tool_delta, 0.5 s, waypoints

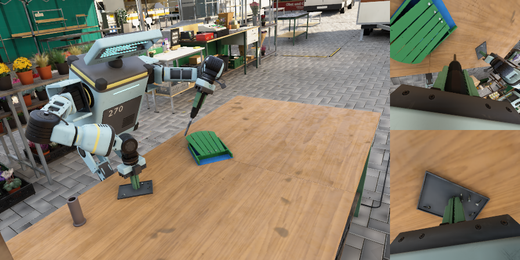R -321 708 1024, 0 100 0, 69 0 72, 2. L -30 462 1299, -46 85 -25, -47 -47 -74, 33. Base. Camera 1484, -4 41 91, 100 9 0

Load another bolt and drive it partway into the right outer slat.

R501503457499500502498 L500501499500500500467 B500500500
